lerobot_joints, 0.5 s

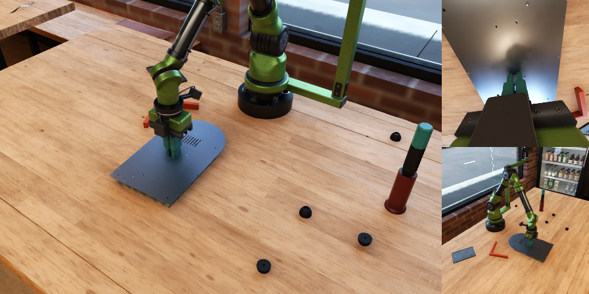R joints -5 27 -14 114 -3 46 -31, 377 -48 41, -1 -1 -100, 8 -100 1, 8. Camera 968 527 720, -63 -45 -63, -58 81 0
{"j1.pos": -5.2, "j2.pos": 27.2, "j3.pos": -14.3, "j4.pos": 114.2, "j5.pos": -2.8, "j6.pos": 46.5, "j7.pos": -31.4, "grip.pos": 8}

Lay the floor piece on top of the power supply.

{"j1.pos": -4.8, "j2.pos": 27.6, "j3.pos": -14.1, "j4.pos": 114.2, "j5.pos": -2.2, "j6.pos": 45.9, "j7.pos": -31.5, "grip.pos": 21}
